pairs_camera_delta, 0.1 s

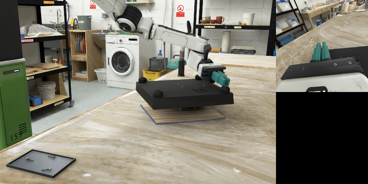R 322 -39 1059, 29 46 -84, -95 8 -29, 6. Base. Camera 375, 0 -97 -26

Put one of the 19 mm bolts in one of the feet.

position x=+0 y=+0 z=+0 grip=+15
